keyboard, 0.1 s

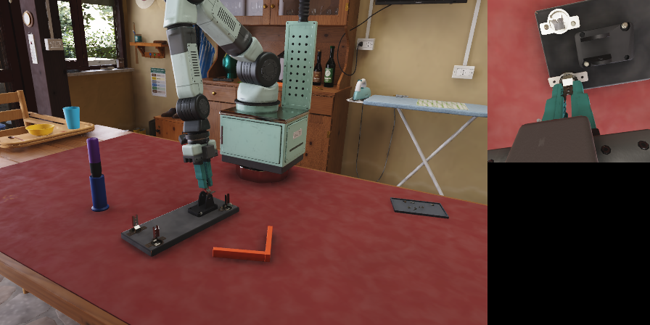R -104 410 986, 16 98 -13, -64 0 -77, 12. Camera 1240, 1 33 94, 100 -2 0

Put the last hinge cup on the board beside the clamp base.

> f1 w1 x12
